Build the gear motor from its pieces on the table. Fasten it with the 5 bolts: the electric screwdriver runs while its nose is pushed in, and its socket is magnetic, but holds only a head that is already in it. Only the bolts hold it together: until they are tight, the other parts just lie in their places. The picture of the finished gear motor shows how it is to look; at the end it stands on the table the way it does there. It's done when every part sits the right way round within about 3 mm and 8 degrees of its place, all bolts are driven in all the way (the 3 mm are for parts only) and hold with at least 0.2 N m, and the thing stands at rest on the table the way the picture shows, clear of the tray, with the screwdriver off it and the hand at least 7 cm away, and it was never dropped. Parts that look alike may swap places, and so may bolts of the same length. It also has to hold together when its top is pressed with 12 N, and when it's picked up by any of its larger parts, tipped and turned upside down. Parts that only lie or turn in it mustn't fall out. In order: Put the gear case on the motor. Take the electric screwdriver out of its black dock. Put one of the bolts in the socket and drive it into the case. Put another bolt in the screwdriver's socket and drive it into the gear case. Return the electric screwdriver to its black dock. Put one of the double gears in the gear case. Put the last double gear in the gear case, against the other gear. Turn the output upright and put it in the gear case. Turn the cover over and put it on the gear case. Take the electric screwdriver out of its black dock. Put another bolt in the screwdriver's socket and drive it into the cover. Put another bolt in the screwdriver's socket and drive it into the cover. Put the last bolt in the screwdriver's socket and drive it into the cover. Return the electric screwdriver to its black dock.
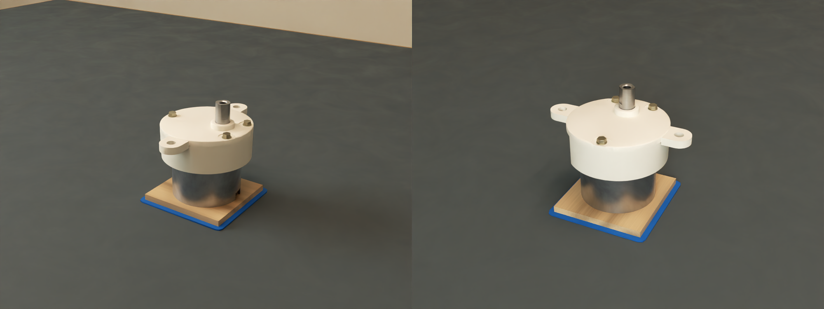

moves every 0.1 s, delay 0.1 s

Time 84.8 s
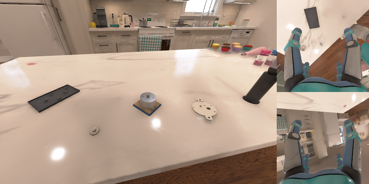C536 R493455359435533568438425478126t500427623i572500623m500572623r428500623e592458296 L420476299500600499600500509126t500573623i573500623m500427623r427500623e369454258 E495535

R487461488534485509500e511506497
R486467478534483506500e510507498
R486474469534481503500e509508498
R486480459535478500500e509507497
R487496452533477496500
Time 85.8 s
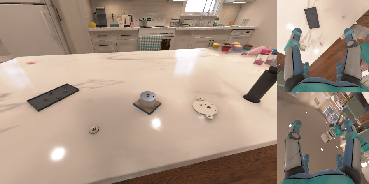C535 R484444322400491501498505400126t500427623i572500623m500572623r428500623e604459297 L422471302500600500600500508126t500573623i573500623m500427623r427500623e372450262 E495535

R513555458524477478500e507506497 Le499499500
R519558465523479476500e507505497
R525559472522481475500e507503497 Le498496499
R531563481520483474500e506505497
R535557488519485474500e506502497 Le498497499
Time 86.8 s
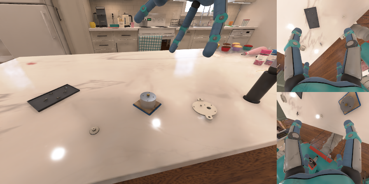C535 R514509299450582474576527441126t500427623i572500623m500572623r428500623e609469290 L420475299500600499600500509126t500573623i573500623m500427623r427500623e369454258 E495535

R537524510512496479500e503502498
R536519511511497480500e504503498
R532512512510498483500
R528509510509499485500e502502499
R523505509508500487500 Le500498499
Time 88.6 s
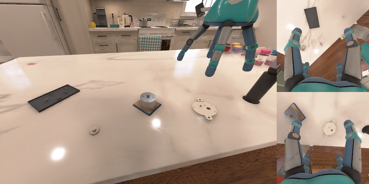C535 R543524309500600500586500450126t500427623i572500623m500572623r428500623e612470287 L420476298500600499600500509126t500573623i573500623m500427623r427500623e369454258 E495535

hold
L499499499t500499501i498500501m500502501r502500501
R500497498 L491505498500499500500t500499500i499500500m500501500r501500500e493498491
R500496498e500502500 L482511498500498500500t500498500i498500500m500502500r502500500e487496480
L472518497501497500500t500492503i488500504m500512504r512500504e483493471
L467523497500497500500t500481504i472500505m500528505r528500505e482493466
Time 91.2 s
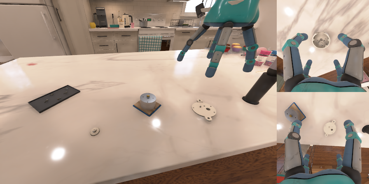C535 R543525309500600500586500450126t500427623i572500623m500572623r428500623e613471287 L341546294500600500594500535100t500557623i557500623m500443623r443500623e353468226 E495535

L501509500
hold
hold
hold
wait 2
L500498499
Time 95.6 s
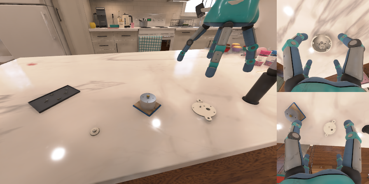C535 R543525309500600500586500450126t500427623i572500623m500572623r428500623e613471287 L340553294500600500593500536100t500557623i557500623m500443623r443500623e353471228 E495535

L497520498
L498517499
L500513499
L500510500
L500506500
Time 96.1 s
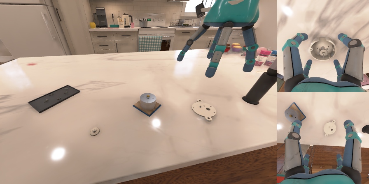C535 R543525309500600500586500450126t500427623i572500623m500572623r428500623e613471287 L340562294500600500593500536100t500557623i557500623m500443623r443500623e353476230 E495535

L500502500
L500499499
hold
Lt500496500i494500500m500505500r505500500
hold
Lt500496500i494500500m500505500r505500500
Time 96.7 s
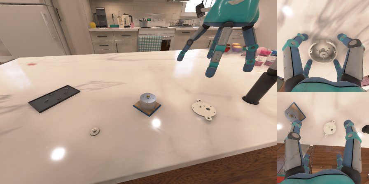C535 R543525309500600500586500450126t500427623i572500623m500572623r428500623e613471287 L340563294500600500593500536096t500555623i554500623m500445623r445500623e353477231 E495535

Li494500500m500505500r505500500
Lt500498500i494500500m500505500r505500500
Lt500498500i494500500m500505500r505500500
Lt500497500i495500500m500505500r505500500
Lt500496500i495500500m500505500r505500500
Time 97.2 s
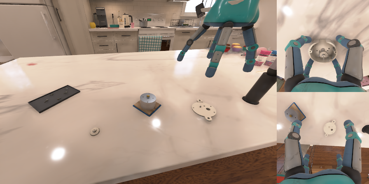C535 R543525309500600500586500450126t500427623i572500623m500572623r428500623e613471287 L340563294500600500593500536085t500551623i545500623m500452623r452500623e353477231 E495535

Lt500496500i495500500m500505500r505500500
Lt500496500i495500500m500505500r505500500
Lt500495500i495500500m500505500r505500500
Lt500495500i495500500m500505500r505500500
Lt500495500i501500500m500505500r500500499
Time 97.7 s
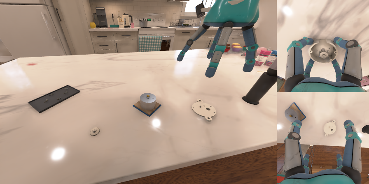C535 R543525309500600500586500450126t500427623i572500623m500572623r428500623e613471287 L340563294500600500593500536072t500544623i540500623m500459623r458500623e353477231 E495535

Lt500495500i501500500m500500499r499500500
Lt500499500i499500500m500501500r501500500
Lt500495499i490500498m500510498r510500499
Lt500490498i482500496m500519496r518500496
Lt500486497i478500494m500523494r522500494
hold
Lm500521494r521500495
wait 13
Li479499495r521499495
Li479499495r521499495
Li479499495r521499495
Li479499494r521499495
Li479499494r521499495
Li479499494r521499495
Li479499494r521499495
Li479499494r521499495
Li479499494r521499495
Li479499494r521499495
Li479499494r521499495
Li479499494r521499495
Li479499494r521499495
Li479499494r521499495
Li479499494r521499495
Li479499494r521499495
Li479499494r521499495
Li479499494r521499495
Li479499494r521499495
Li479499494r521499495
Li479499494r521499495
Li479499494r521499495
Li479499494r521499495
Li479499494r521499495
Li479499494r521499495
Li479499494r521499495
Li479498494r521498495
Li479498494r521498495
Li479498494r521498495
Li479498494r521498495
Li479498494r521498495
Li479498494r521498495
Li479498494r521498495
Li479498494r521498495
L500497500i479498494r521498495
R504495500 L501490500i479498494r521498495
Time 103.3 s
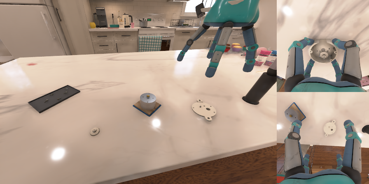C535 R543525309500600500586500450126t500427623i572500623m500572623r428500623e613471287 L340563294500600500593500536064t500540623i538500623m500462623r461500623e354477231 E495535

R508491501 L504481500i479498494r521498495
R513486501 L513472501i479498494r521498495
R517482501 L523469503i479498494r521498495
R520479502 L535473503i479498494r521498495
R523477503 L544478503i479498494r521498495
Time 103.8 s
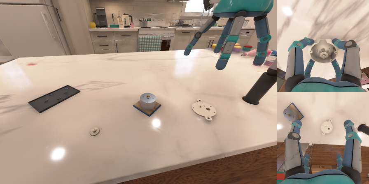C535 R550519310500600500586500450126t500427623i572500623m500572623r428500623e618467283 L347552295500600500593500536064t500540623i538500623m500462623r461500623e353470228 E495535

R524475504 L548481504500500500500i479498494r521498495
R524475504 L548481505i479498494r521498495e502492507
R524475504e512489486 L550481506i479498494r521498495
R524477503t500501500i499500500m500499500r501500500 L550482505i479498494r521498495
R525479503t500506502i490500503m500490503r510500503 L550485505i479498494r521498495e505501517
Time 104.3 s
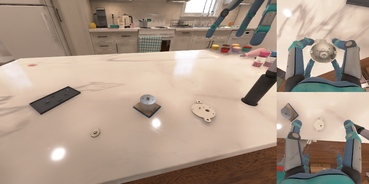C537 R564503320500600501586500450126t500427623i572500623m500572623r428500623e627457284 L373539305499600500593500536064t500540623i538500623m500462623r461500623e357463238 E495535

R526478505t500515504i478500505m500478505r522500505 L549485507i479498494r521498495
R529481504t500527504i460500503m500460503r540500503 L550489506i479498494r521498495
R530485504t500529502i457500499m500457499r543500499 L551493505i479498494r521498495
R531487506t500529497i458500491m500458491r542500491 L550495506i479498494r521498495
R533490506t500522495i470500488m500470488r530500488 L550497505i479498494r521498495e516507532
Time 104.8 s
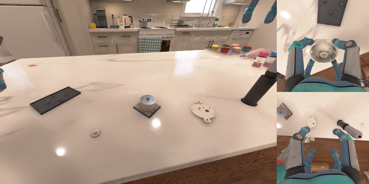C537 R579494322500600500587500450069t500454628i536500628m500536628r464500628e633452276 L400534309499600500593501536064t500540623i538500623m500462623r461500623e360466250 E495535

R534494505t500505497i493500495m500493495r507500495 L550498505i479498494r521498495
R534496504t500506498i504500500m500504500r496500500 L551497506i479498494r521498495
R533497504t500496499i520500504m500520504r480500504 L551496507i479498494r521498495
R532500504t500501500i514500504m500514504r486500504 L550497506i479498494r521498495
R528500504t500491500i518500502m500518502r482500502 L551498506i479498494r521498495
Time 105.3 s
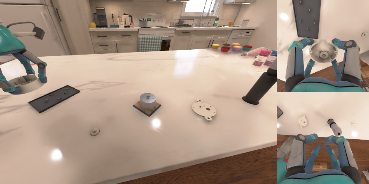C535 R594495318500600500587500450033t500472623i519500621m500519621r481500621e635456260 L425537305499600500593500536064t500540623i538500623m500462623r461500623e368474260 E495535

R523499504t500498500i507500501m500507501r493500501 L552499506i479497494r521497495
R517499503t500490500i511500500m500511500r489500500 L552497505501501500500i479497494r521497495
R512500501t500489500i512500500m500512500r488500500 L552496504i479497494r521497495
R507499500i510500500m500510500r490500500 L552497504i479497494r521497495
L551498505500500500500i479497494r521497495
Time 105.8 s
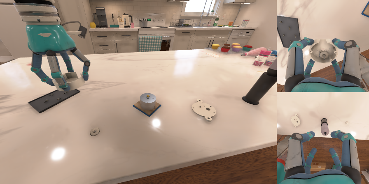C535 R605496320500600500587500450063t500461624i538500623m500538623r462500623e637456256 L453536308499600501593501535064t500540623i538500623m500462623r461500623e388479277 E495535

L551498505i479497494r521497495
L551498506i479497494r521497495
L552498506i479497494m500520495r521497495
L553499506i479497494r521497495
L552499506i479497494r521497495
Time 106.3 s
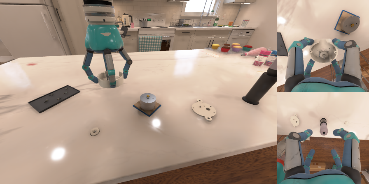C535 R606496320500600500586500450074t500456623i543500623m500543623r457500623e637456256 L481537311499600500593501536064t500540623i538500623m500462623r461500623e413480287 E495535

L550500505i479497494r521497495
L542509503i479497494r521497495
L530518502i479497494r521497495
L516521501i479497494r521497495
L505518500i479497494r521497495
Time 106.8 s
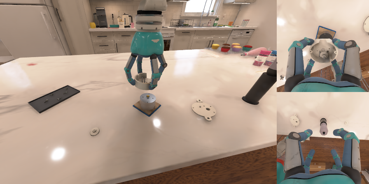C535 R606496320500600500586500450074t500456623i543500623m500543623r457500623e637456256 L504541314499600500593501536064t500540623i538500623m500462623r461500623e437482288 E495535

L500510499i479497494r521497495
Li479497494r521497495
Li479497494r521497495
Li479497494r521497495
Li479497494r521497495
Li479497494r521497495
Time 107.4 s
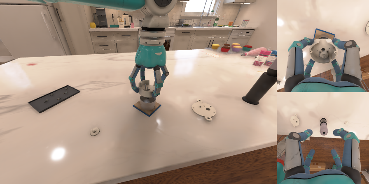C535 R606496320500600500586500450074t500456623i543500623m500543623r457500623e637456256 L506547314499600501593501535064t500540623i538500623m500462623r461500623e439485288 E495535

Li479497494r521497495
Li479497494r521497495
L500498499500500501500i479497494r521497495
Li479497494r521497495
Li479497494r521497495
L500498500i479497494r521497495
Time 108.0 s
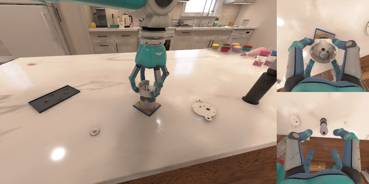C535 R606496320500600500586500450074t500456623i543500623m500543623r457500623e637456256 L506547314498600500594501535064t500540623i538500623m500462623r461500623e440485288 E495535

Li479497494r521497495
Li479497494r521497495
Li479497494m500521495r521497495
Li479497494r521497495
Li479497494r521497495
Li479497494r521497495
Li479497494r521497495
Li479497494r521497495
Li479497494r521497495
Li479497494r521497495
Li479497494r521497495
Li479497494r521496495
Li479497494r521496495
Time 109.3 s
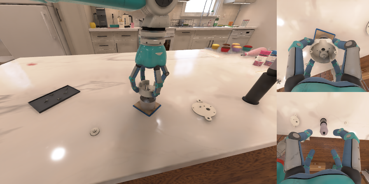C535 R606496320500600500586500450074t500456623i543500623m500543623r457500623e637456256 L506547314498600500593501535064t500540623i538500623m500462623r461500623e440485288 E495535

Li479497494r521496495
Li479496494r521496495
Li479496494m500521494r521496495
Li479496494r521496495
Li479496494r521496495
Li479496494r521496495
Li479496494r521496495
Li479496494r521496495
Li479496494r521496495
Li479496494r521496495
Li479496494r521496495
Li479496494r521496495
Li479496494r521496495
Li479496494r521496495
Li479496494r521496495
Li479496494r521496495
Li479496494r521496495
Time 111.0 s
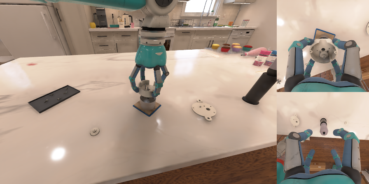C535 R606496320500600500586500450074t500456623i543500623m500543623r457500623e637456256 L506547314498600500593501535064t500540623i538500623m500462623r461500623e440485288 E495535

Li479496494r521496495
Li479496494r521496495
Li479496494r521496495
L500500499i479496494r521496495
L500504498500500499500i479496494r521496495
L500508498i479496494r521496495
L500508498i479496494r521496495
L500505498i479496494r521496495
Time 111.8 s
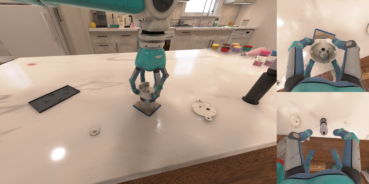C535 R606496320500600500586500450074t500456623i543500623m500543623r457500623e637456256 L506550314499600500593501535064t500540623i538500623m500462623r461500623e440487287 E495535

L500502498i479496494r521496495
Li479496494r521496495
L500498499i479496494r521496495
Li479496494r521496495
Li479496494r521496495
Li479496494r521496495
Li479496494r521496495
Li479496494r521496495
Li479496494r521496495
Li479496494r521496495
Li479496494r521496495
Li479496494r521496495
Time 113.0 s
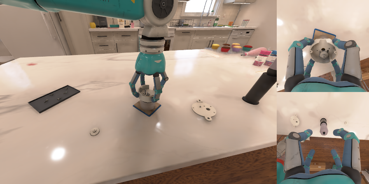C535 R606496320500600500586500450074t500456623i543500623m500543623r457500623e637456256 L506551314499600500593501535064t500540623i538500623m500463623r461500623e440488287 E495535

Li479496494r521496495
Li479496494r521496495
Li479496494r521496495
Li479496494r521496495
Li479496494r521496495
Li479496494r521496495
Li479496494m500522494r521496495
Li479496494r521496495
Li479496494r521496495
Li479496494r521496495
Li479496494r521496495
Li479496494r521496495
Li479496494r521496495
Li479496494r521496495
Li479496494r521496495
Li479496494r521496495
Li479496494r521496495
Li479496494r521496495
Li479496494r521496495
Li479496494r521496495
Li479496494r521496495
Li479496494r521496495
Li479496494r521496495
Li479496494r521496495
Li479496494r521496495
Li479496494r521496495
Li479496494r521496495
Li479496494r521496495
Li479496494r521496495
Li479496494r521496495
Li479496494r521496495
Li479496494r521496495
Li479496494r521496495
Li479496494r521496495
Li479496494r521495495
L500498500500499500500i479496494r521495495
L500500500499499500500i479496494r521495495
L500501499t500488497i479496494r521495495
L500502499i479496494r521495495
L500503499i479496494r521495495
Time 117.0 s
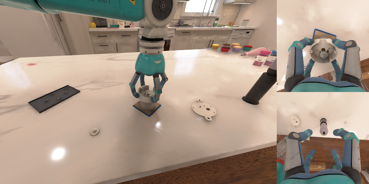C535 R606496320500600500586500450074t500456623i543500623m500543623r457500623e637456256 L506552314499600499593501536064t500540623i538500623m500463623r461500623e440488287 E495535

L500502499i479496494r521495495
L500502499i479495494r521495495
L500499499i479495494r521495495
Li479495494m500521494r521495495
Li479495494m500522494r521495496
Li479495494r521495495
Li479495494r521495495
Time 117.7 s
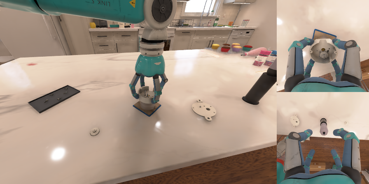C535 R606496320500600500586500450074t500456623i543500623m500543623r457500623e637456256 L506553314499600500593501536064t500540623i538500623m500463623r461500623e440488287 E495535

Li479495494r521495495
Li479495494r521495495
Li479495494r521495495
Li479495494r521495495
Li479495494r521495495
Li479495494r521495495
Li479495494r521495495
Li479495494r521495495
Li479495494r521495495
Li479495494r521495495
Li479495494r521495495
Li479495494r521495495
Li479495494r521495495
Li479495494r521495495
Li479495494r521495495
Li479495494r521495495
Li479495494r521495495
Li479495494r521495495
Li479495494r521495495
Li479495494r521495495
Li479495494r521495495
Li479495494r521495495
Li479495494r521495495
Li479495494r521495495
Li479495494r521495495
Li479495494r521495495
Li479495494r521495495
Li479495494r521495495
Li479495494r521495495
Li479495494r521495495
Li479495494r521495495
Lt500488498i479495494r521495495
Li479495494r521495495
Li479495494r521495495
Li479495494r521495495
Li479495494r521495495
Li479495494r521495495
Li479495494r521495495
Li479495494r521495495
Li479495494r521495495
Li479495494r521495495
Li479495494r521495495
Li479495494r521495495
Li479495494r521495495
Li479495494r521495495
L500498498i479495494r521495495
Li479495494r521495495
Li479495494r521495495
L500499499i479495494r521495495
L500500499i479495494r521495494
L500501499i479495494r521495495
L500502499i479495494r521495495
